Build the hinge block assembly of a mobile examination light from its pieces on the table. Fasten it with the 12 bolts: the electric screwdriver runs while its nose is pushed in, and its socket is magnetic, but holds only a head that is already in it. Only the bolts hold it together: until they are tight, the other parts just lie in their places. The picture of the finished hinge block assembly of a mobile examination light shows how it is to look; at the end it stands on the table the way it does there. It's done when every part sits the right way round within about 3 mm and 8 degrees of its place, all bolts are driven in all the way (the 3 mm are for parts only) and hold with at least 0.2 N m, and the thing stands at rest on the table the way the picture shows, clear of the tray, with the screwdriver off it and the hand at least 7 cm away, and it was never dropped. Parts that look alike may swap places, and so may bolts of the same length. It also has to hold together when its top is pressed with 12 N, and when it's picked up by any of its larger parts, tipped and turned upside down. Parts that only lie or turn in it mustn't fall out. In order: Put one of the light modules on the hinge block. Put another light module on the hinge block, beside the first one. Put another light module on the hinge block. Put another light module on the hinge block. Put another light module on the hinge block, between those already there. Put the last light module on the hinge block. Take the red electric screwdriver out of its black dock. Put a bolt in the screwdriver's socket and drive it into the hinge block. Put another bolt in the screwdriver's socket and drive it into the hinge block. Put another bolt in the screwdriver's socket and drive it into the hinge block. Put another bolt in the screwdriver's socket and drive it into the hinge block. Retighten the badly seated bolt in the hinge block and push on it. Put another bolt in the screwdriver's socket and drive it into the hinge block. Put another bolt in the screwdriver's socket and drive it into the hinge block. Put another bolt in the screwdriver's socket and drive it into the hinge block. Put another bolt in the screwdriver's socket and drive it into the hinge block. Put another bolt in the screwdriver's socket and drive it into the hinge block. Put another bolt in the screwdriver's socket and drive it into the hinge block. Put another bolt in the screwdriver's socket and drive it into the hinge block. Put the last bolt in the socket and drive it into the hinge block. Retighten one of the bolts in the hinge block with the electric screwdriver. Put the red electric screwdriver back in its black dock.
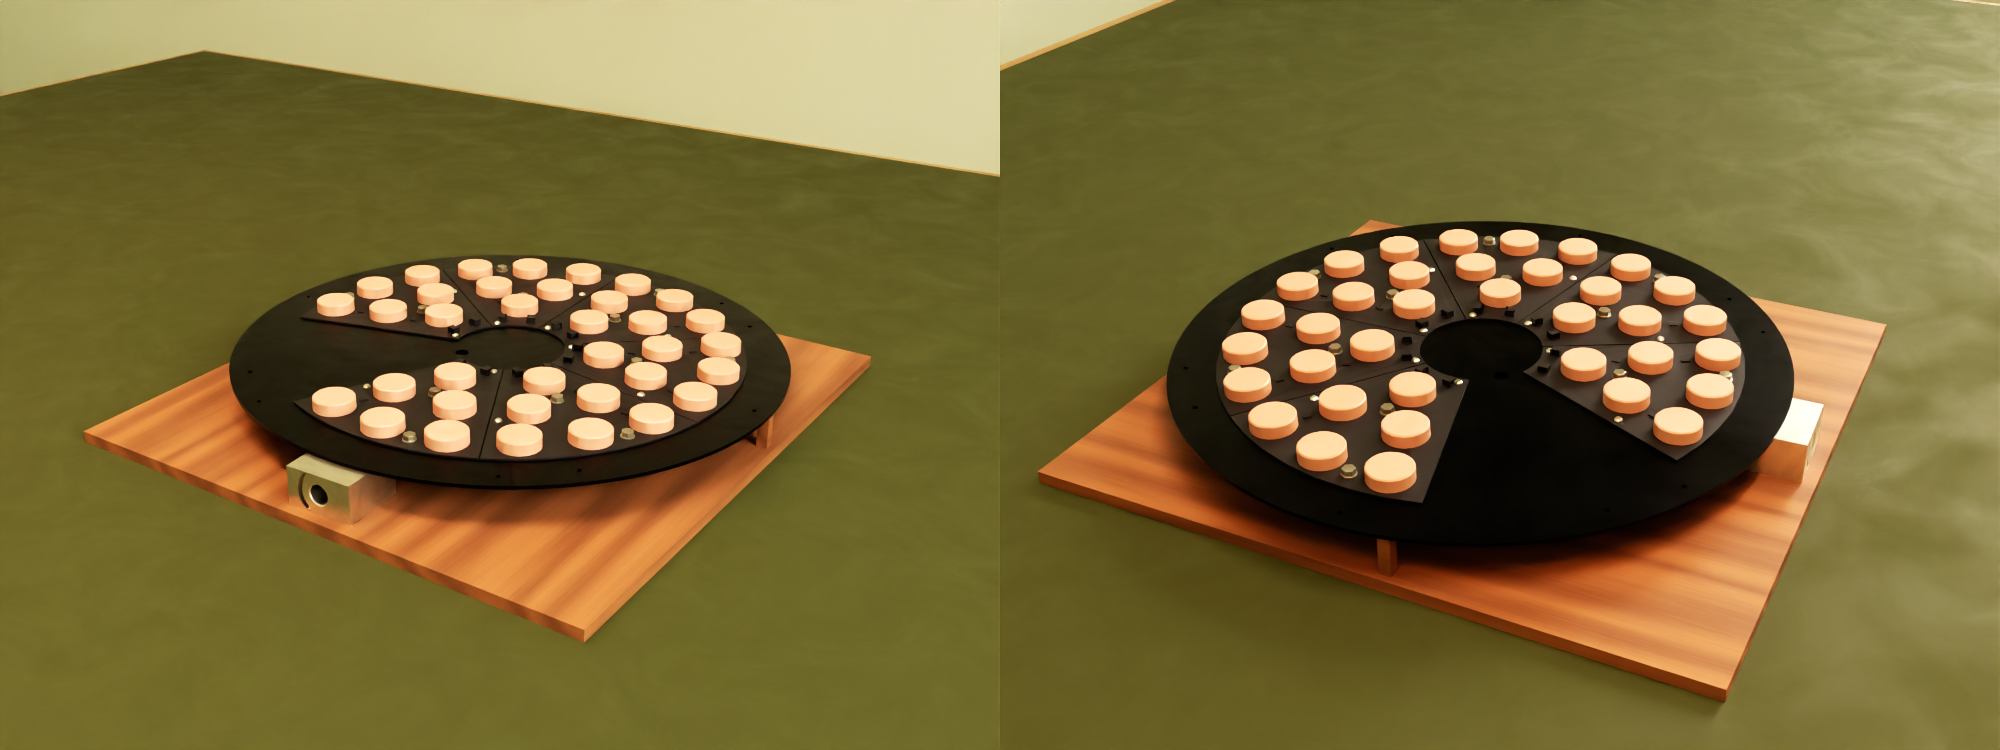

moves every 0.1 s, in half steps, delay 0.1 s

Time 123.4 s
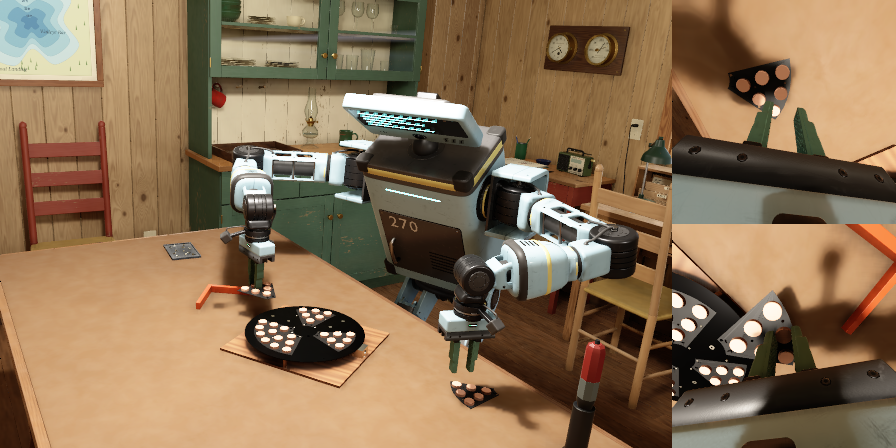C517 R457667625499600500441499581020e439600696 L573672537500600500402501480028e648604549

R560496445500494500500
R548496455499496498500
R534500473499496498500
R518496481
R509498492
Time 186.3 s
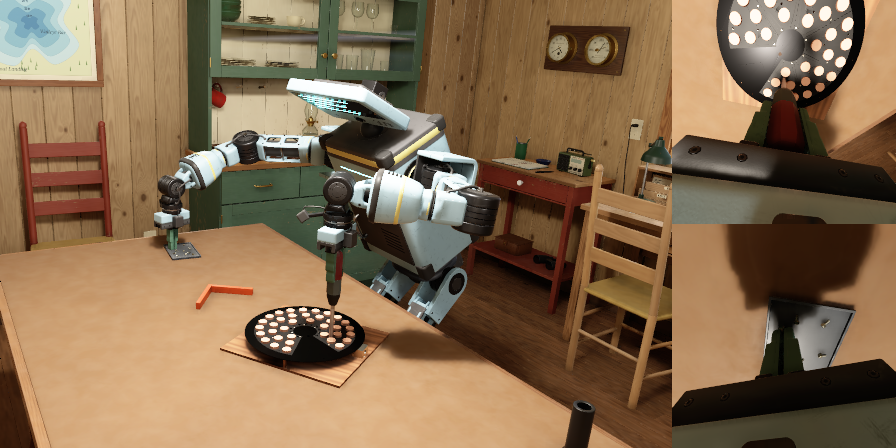C517 R370686744500600500567500574002e427602787 L504641582500600500546500589032e580594576

hold
hold
hold
hold
hold
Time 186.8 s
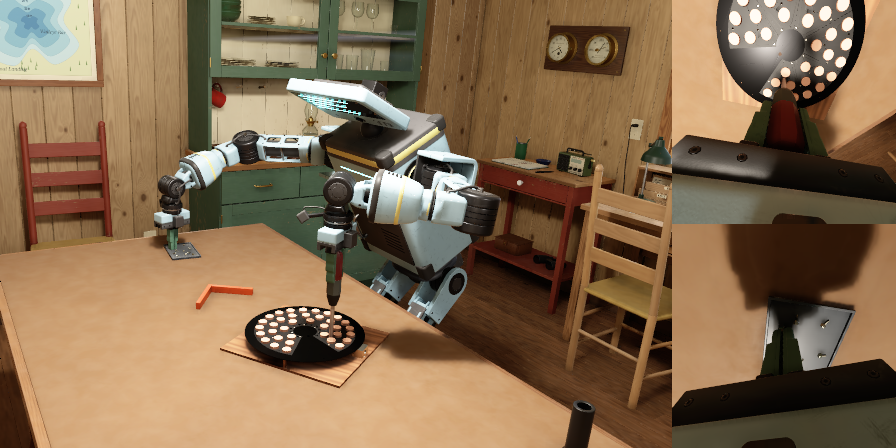C517 R370686744500600500568500574002e427602787 L504641582500600500546500589032e580594576

hold
R500500500
R500490500
R500480500 L500508500
R499474498
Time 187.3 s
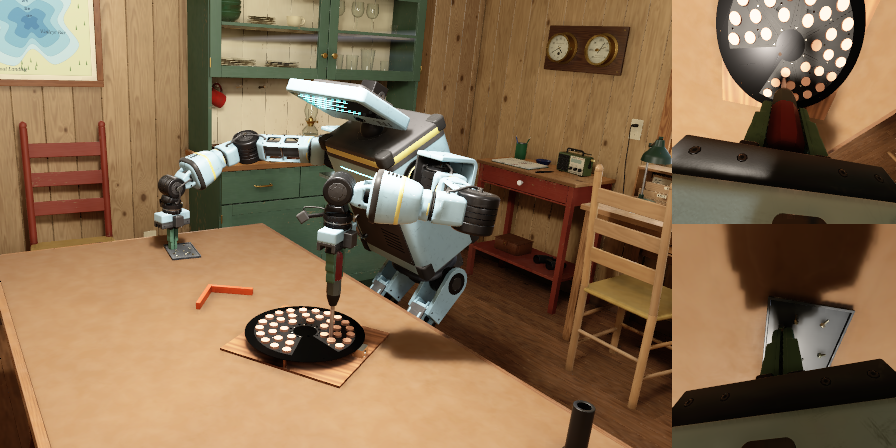C517 R370684744500600500567500574002e427601788 L504641582500600500546500589032e580594576

R499476498
R499486498 L500510500
hold
hold
hold
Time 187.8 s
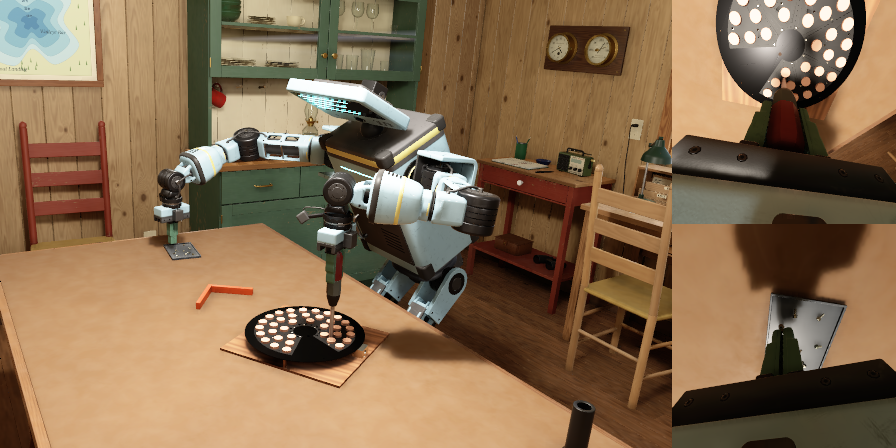C517 R370680744500600500567500574001e427599788 L504641582500600500546500589032e580594576

R500500500
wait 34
R499496498 L501508502
R502486499 L501506502
R508476493499494498500 L500500500
R518468484495484494500 L500496500
R532468472492470491500 L498490501
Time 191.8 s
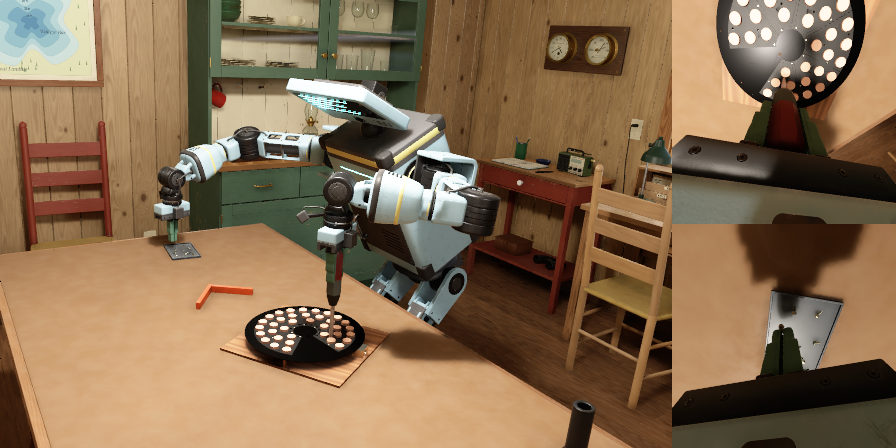C517 R371677743501600499565501576002e428597790 L504641582500600500546500589032e580594576

R548474458487456488500 L500484503
R563482448480446486500 L498470504
R570490444475438487500 L498462510
R572494440472436490500e502504506 L492462521500496500500
R572494437470436489500 L482460540501490502500
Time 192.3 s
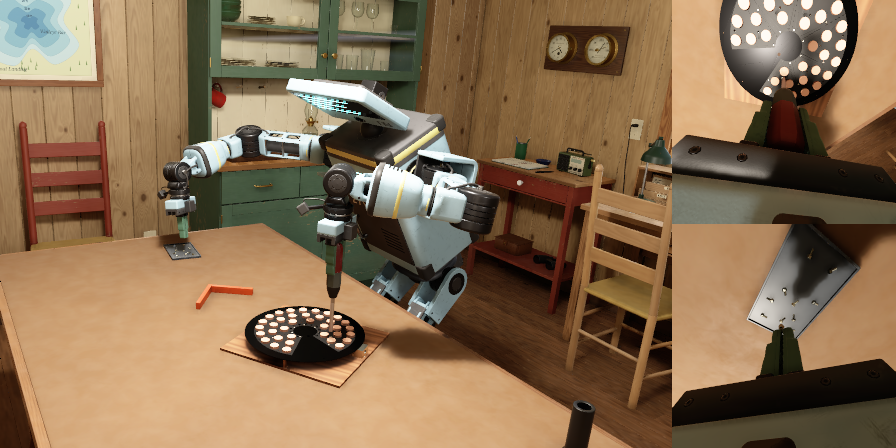C517 R386671730515598486522511597002e429597793 L503635584500600501545500589032e578591576

R572494437467436492500 L473460558503488503500
R572496440464438495500 L469466574504484505500
R571492438462440496500 L465466584504482505500
R574492438460440500500 L462468587505482503500e447476506
R574492438457442503500e499518496 L460470588505482503500
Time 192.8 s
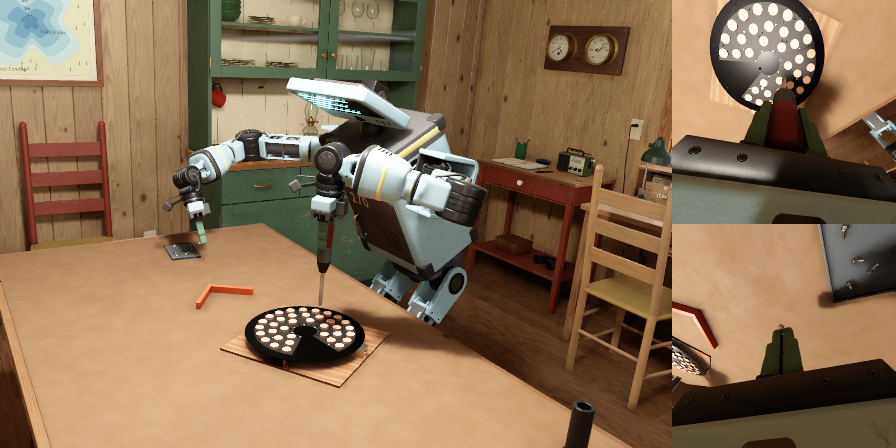C517 R406669712533589469467542584002e428603792 L495625603497600503532498595032e567586577

R572492440454444503500 L461472590505482503500
R571490438453446504500 L461470590507482505500
R571492441451448508500 L461470590507480505500
R572490440448450511500 L461470590505480503500e439468524
R572490440445452510500e500532484 L460470588505482503500
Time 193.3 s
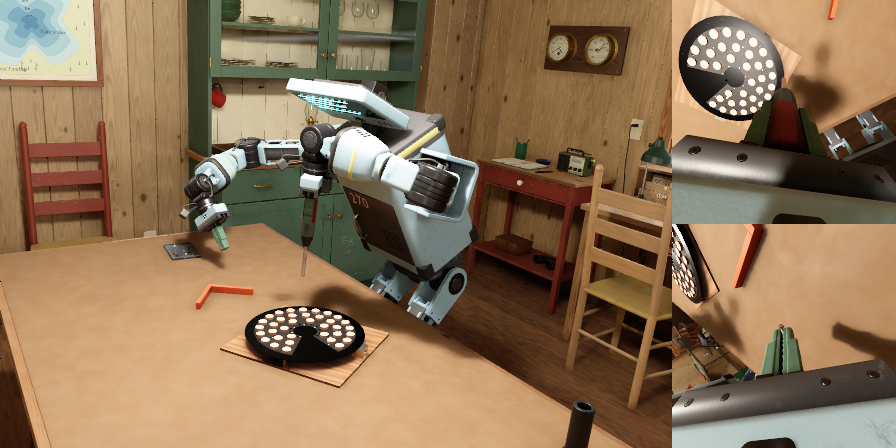C517 R426667695549574454431565531002e428610789 L485617627492599507515494599032e549579582

R571490441447456512500 L463470585505482503500
R571488438444458515500 L463472583507482505500
R571492438442460516500 L467484574505484503500
R569490440441464517500 L472496556504488502500
R572490440438466517500 L479510540504492502500
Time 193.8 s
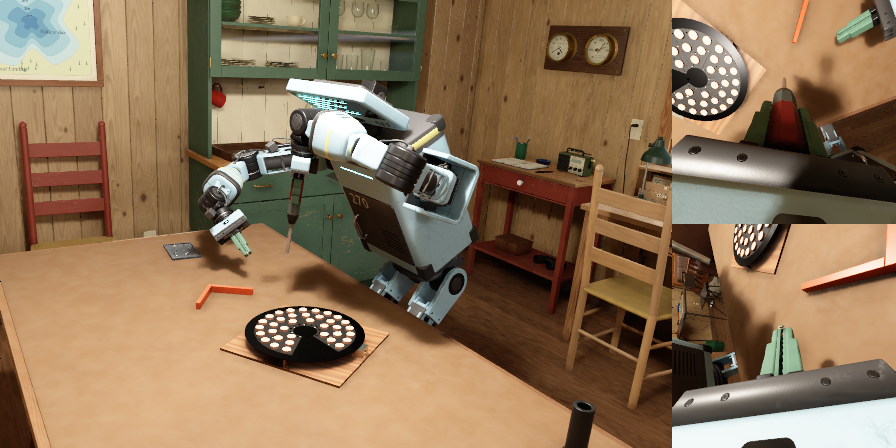C517 R446664678561555443422553467002e429622782 L475611649488599510499489599032e534573591

R571492441438470520500 L488520523
R565492443441474520500 L495522510
R557492450446478518500 L498516504
R545494461457484514500e516538473 L500510503
R530496474471492509500
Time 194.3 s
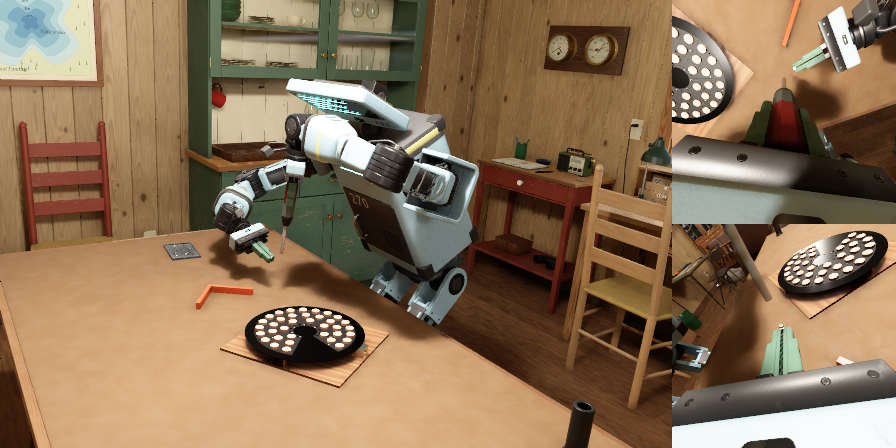C517 R463662662569533436430510429002e434636773 L472616654488599512496488599032e531575592

R518498484484496506500
hold
hold
R500500503500500500500
hold
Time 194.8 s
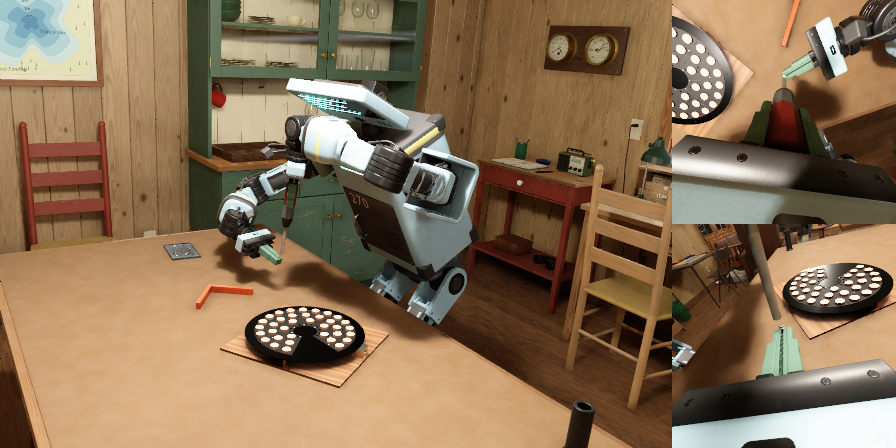C517 R466661659570529435432500427002e434638772 L472617654488599512496488599032e531575592

hold
hold
L500500500
L500502500
L500504500
L499506498
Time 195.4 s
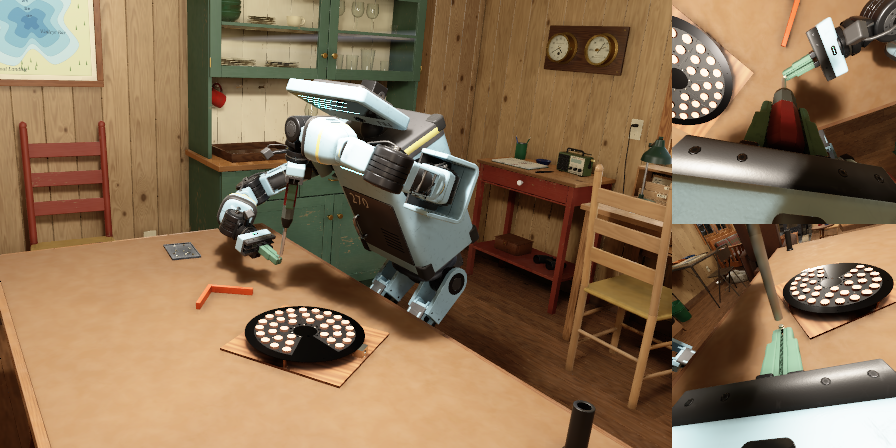C517 R466661660570529435432500427002e434638772 L472618654488599512496488599032e531575592

L499506498
L498506501
L500504503
L500498500
hold
hold
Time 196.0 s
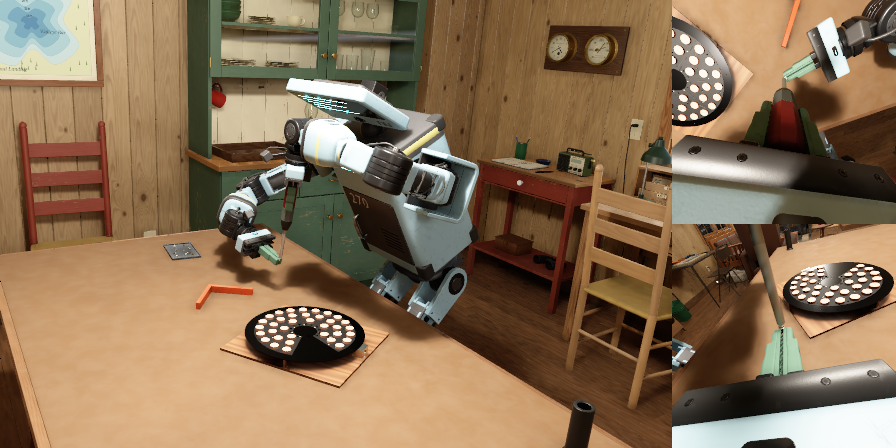C517 R466661660570529435432500427002e434638772 L472619654488599512497488599032e531576592

hold
L501498502
hold
hold
L500498500
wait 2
L501500502
L500500503500500503500
L498500504
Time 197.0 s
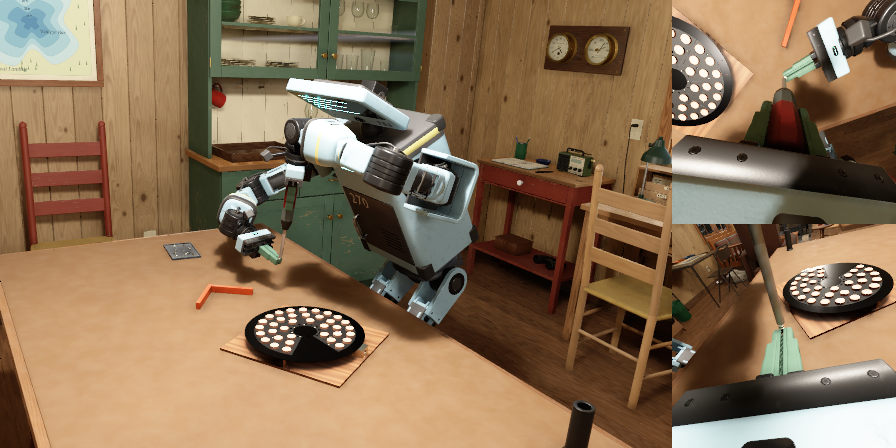C517 R467661660570529435432500427002e434638772 L472619654487599511496488599032e531576592

R500498500 L497500503
L495500504
L495500504500504500500
L497500503497518503500
L498500501497536505500
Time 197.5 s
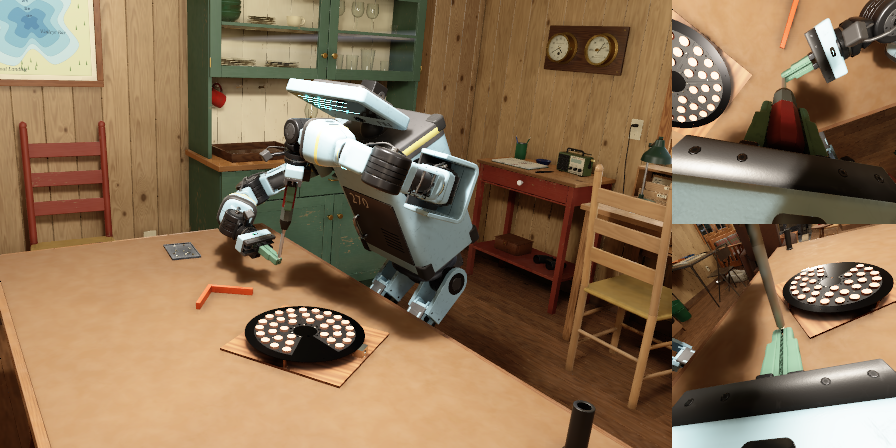C517 R466661660570529435432500427002e434638772 L471619655487599511500489599032e530576593

L500500500494552508500
L500500500492562509500
L500502500492566509500
L500502500494566508500
L500500500491566508500e499508498
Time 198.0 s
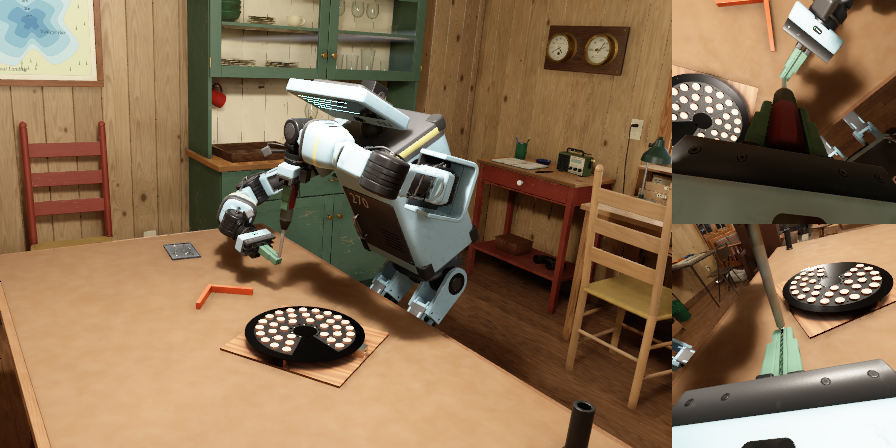C517 R466661660570529435432500427001e434638772 L471619655487598512552497585032e529580592

L501500502491566508500
L501500502494560508500
L500500500495548507500
L500500500497526503500
hold
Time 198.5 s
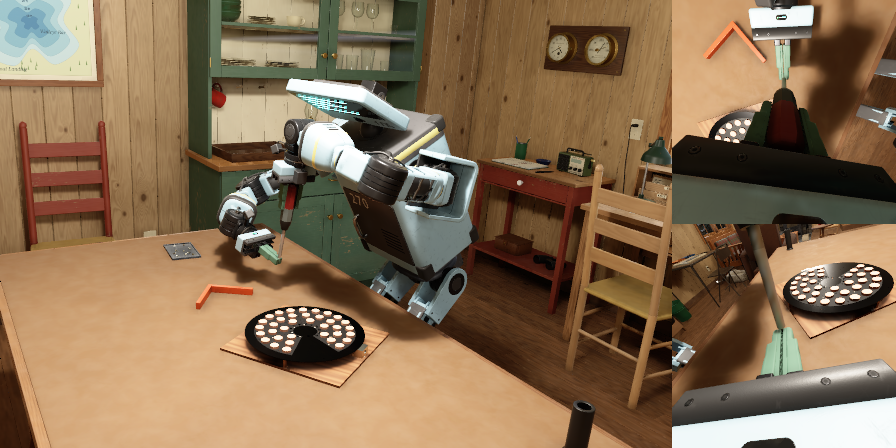C517 R466661660570529435432500427001e434638772 L471619655487598512588506547032e528582592

hold
hold
hold
hold
hold
hold
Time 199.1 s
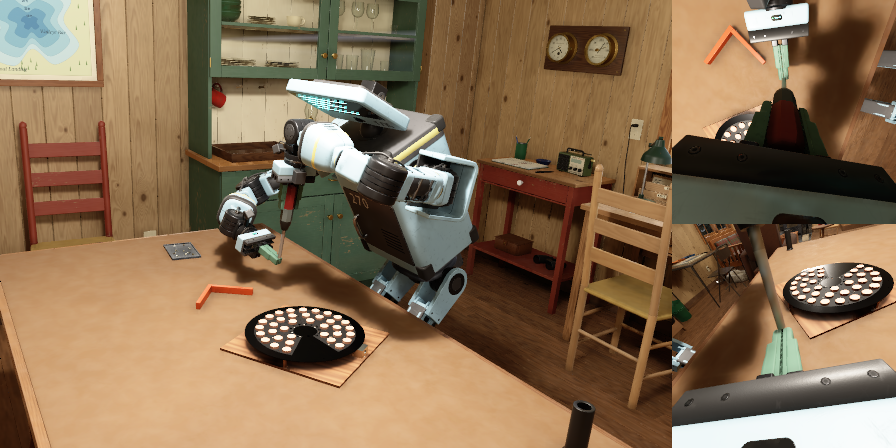C517 R466661660570529435432500427001e434638772 L471619655487598512588506546032e528582592

hold
hold
hold
hold
R500500500500500500514
